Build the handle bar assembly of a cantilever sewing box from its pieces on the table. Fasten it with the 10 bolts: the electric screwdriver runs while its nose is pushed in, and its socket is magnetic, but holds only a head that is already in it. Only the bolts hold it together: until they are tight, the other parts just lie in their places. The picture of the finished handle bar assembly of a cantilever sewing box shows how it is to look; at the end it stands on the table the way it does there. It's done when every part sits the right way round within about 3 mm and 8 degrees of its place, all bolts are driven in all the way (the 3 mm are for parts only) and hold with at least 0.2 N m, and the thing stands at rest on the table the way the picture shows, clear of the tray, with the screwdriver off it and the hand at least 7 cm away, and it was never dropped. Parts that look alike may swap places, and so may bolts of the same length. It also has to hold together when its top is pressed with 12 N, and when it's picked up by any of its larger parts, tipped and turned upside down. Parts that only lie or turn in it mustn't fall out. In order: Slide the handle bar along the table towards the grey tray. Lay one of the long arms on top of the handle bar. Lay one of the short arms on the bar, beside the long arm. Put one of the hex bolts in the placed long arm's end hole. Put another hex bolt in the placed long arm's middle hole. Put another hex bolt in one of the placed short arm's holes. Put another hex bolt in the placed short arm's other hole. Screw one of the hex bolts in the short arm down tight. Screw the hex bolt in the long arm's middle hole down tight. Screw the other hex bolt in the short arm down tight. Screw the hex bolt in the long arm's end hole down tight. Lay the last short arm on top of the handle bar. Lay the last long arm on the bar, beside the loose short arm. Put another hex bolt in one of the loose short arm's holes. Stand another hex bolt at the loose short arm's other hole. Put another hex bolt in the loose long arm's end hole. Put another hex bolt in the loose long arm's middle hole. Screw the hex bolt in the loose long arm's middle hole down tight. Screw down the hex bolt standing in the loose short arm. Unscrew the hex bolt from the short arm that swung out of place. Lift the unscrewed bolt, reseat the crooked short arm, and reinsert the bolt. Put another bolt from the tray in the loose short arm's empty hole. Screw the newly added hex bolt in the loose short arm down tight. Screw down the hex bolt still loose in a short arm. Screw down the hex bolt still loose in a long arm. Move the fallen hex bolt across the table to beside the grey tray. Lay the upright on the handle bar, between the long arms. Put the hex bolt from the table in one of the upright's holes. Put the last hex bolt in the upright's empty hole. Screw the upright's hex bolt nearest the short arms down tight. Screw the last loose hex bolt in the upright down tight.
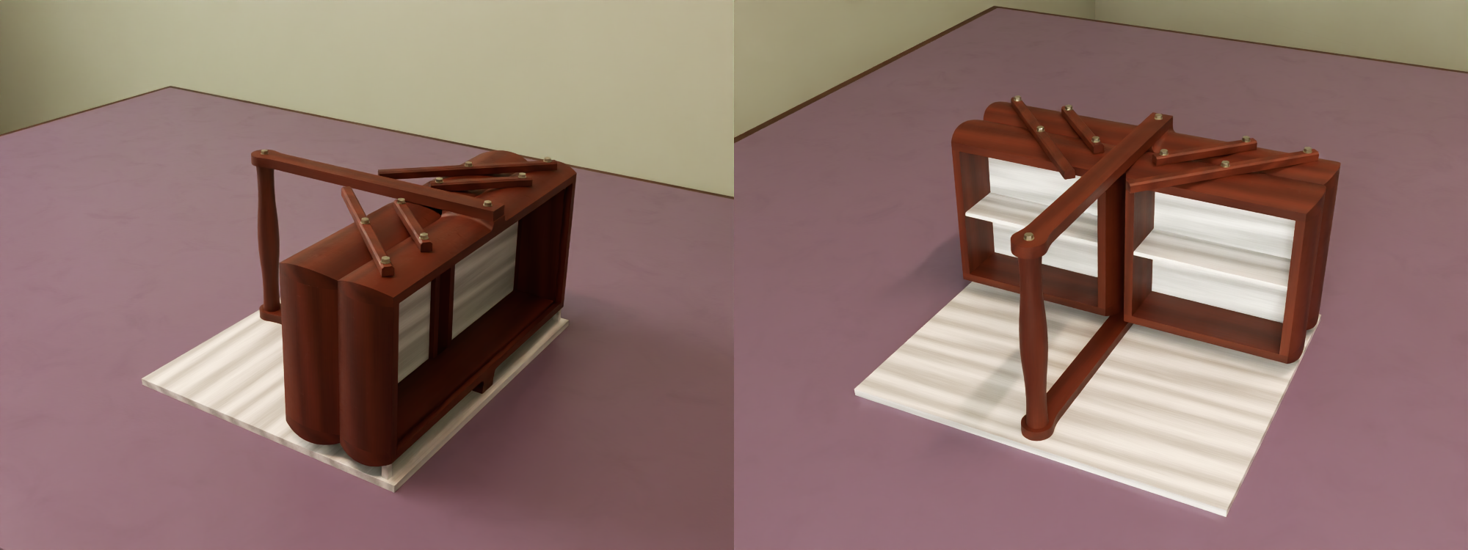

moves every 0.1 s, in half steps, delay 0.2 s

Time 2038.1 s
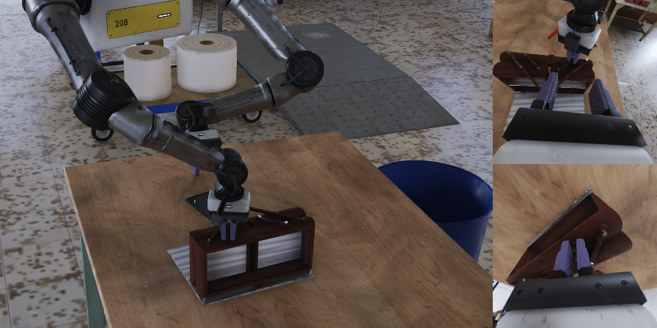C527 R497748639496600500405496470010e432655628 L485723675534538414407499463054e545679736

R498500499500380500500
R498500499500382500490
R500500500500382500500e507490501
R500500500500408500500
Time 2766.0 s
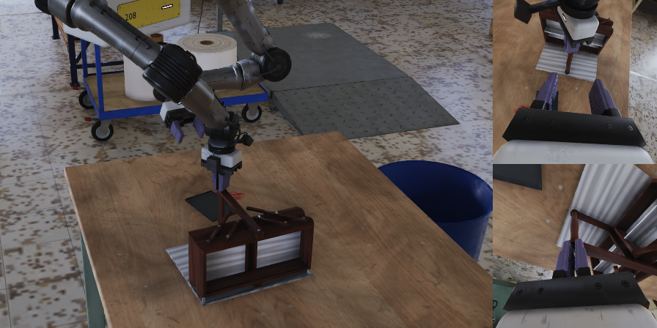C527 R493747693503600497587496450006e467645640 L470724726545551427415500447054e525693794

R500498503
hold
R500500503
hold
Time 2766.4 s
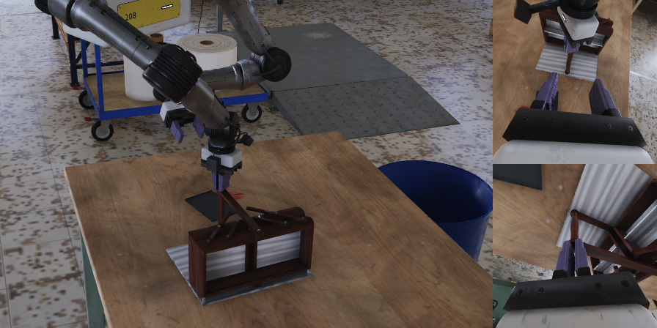C527 R493747693503600497587496450006e467645640 L470724726545551427415500447054e525693794

hold
hold
hold
hold
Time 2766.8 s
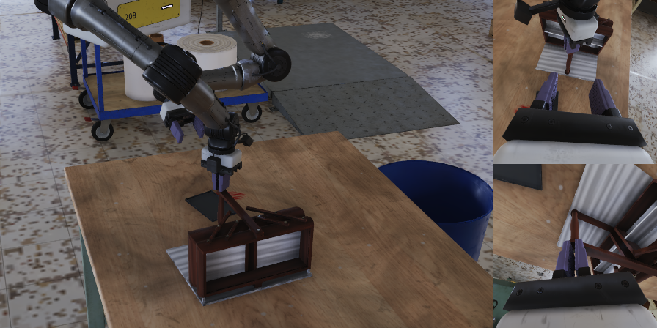C527 R493748693503600497587496450006e467645640 L470724726545551427415500447054e525693794

hold
hold
R500498500501514498500
R500498500501558498500
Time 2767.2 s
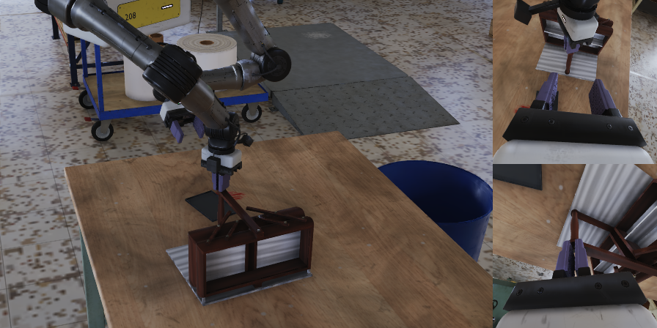C527 R493748693503600497586496449006e467645640 L470724726545551427415500447054e525693794

R500498500500598500500
R500498500500614500500
R500500500500616500500
R502500501500616500500e464540487
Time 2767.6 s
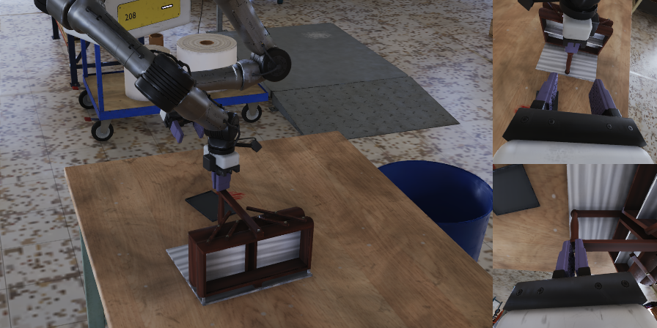C527 R492747693501600496542496409006e461652637 L470724727545552427415500447054e525693794

R503500500500616500500
R501498498501616498500
R503498497500616497500
R501498498498616499500
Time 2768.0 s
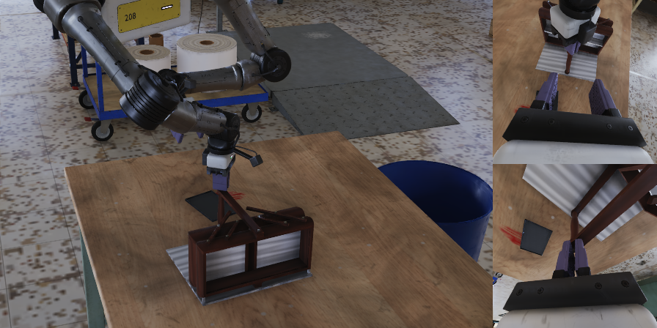C527 R490748694498600498457497410006e452661635 L470724727545552427415500447054e525694794

R501500498499618502500
R501500498500616500500
R501500498498616499500e464540511
R501500498498616499500
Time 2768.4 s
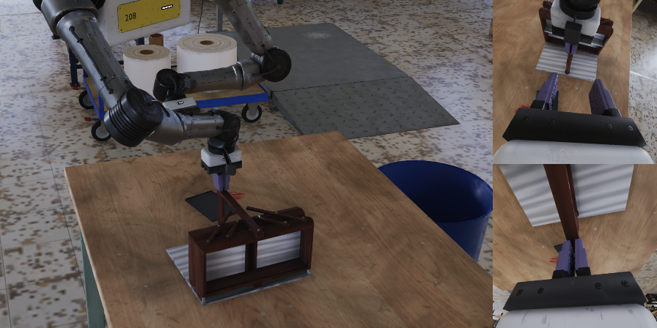C527 R490747696496600501401496486006e443672636 L470724727545552427415500447054e525694794

R500500497500616500500
R500500497500616500500
R500500497500616500500
R500500497500616500500e465540528
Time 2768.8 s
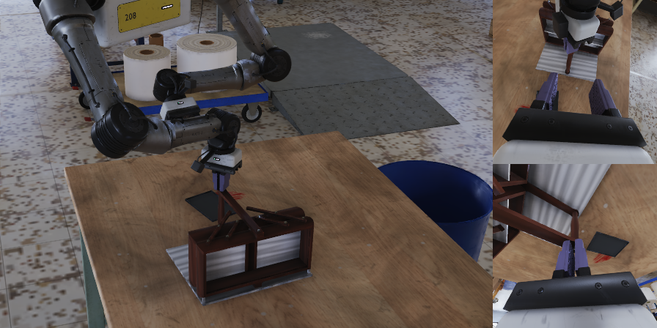C527 R492747697498600504426496567006e435681640 L470724727546552427415500447054e525693794

R500500497499618502500
R500500497499616502500
R498500499498616499500
R498500499498616499500e466536542
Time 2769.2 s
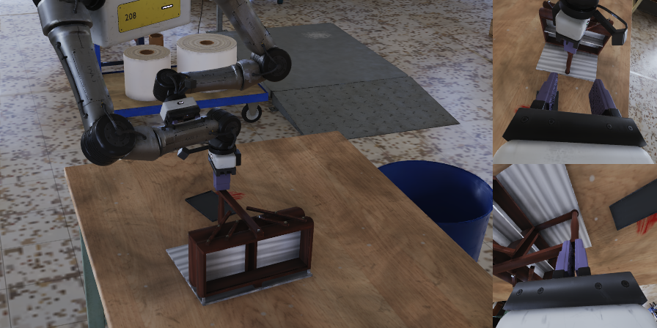C527 R493748697501600504505496600006e427690647 L470724727545552427415500447054e525693794

R500500500500616500500
R501498498500616500500
R501498498500616500500
R501498498500616500500e472530558
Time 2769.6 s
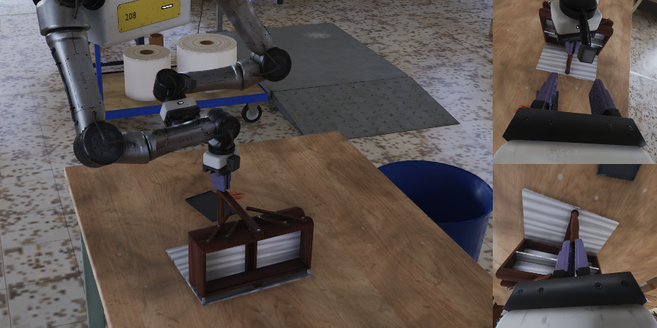C527 R494748695503600502580496560006e420698658 L470724727545552427415500447054e525693794

R501498498498616499500
R503498500498616499500
R503500500500586500514
R503498500500500500504e502498494
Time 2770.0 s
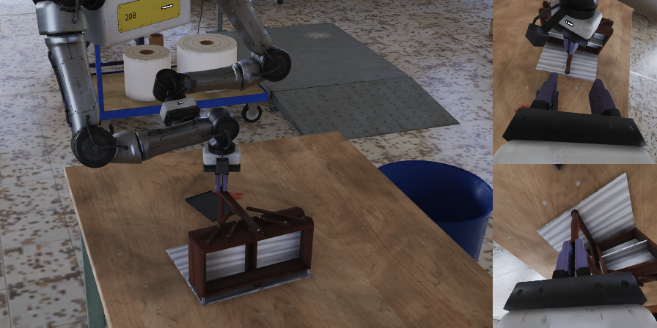C527 R494748694504600499599496488006e414704672 L470724727545552427415500447054e525693794

R503498497500420497500
R501500496500388497500
R499502502500382500500e527470430
R500500503500382500500
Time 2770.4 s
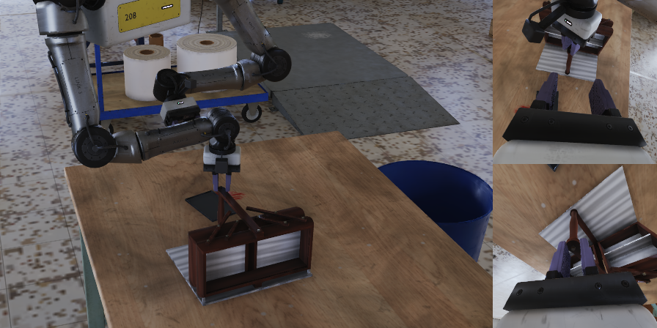C527 R494748694505600501594496533018e416702666 L470724726545551427415500447054e525693794

R500498500502382501500
R497500500502384501500
R498500499500386500500e536460447
R500500500500384500500
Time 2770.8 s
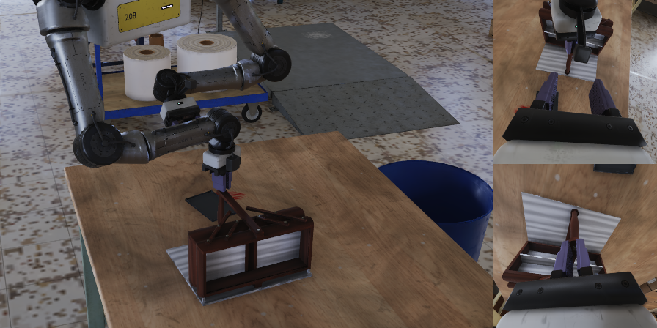C527 R494748696503600503544496590010e422695653 L470724727545551427415500447054e525693794

R501500498500384500500
R500500500502386501500
R500498500500384500500
R500498500500384500500e542454470
